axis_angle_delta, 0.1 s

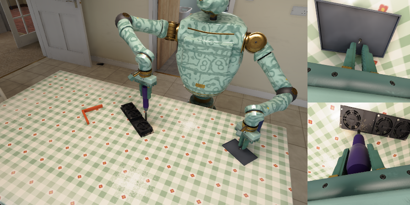R 478 -219 206, 1 0 -100, -22 -98 0, 37. L 439 309 26, -1 0 -100, -64 -77 0, 13. Base. Camera 1306 205 821, -74 -34 -58, -42 91 1

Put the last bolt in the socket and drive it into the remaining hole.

right position: 0.0 0.0 0.1; rotation: 0.18 -0.98 -0.05 0.1; gripper: 2.7
left position: 0.1 0.0 -0.4; rotation: 0.04 0.05 -1.00 1.1; gripper: 1.0
base: 0.0 0.0 0.0
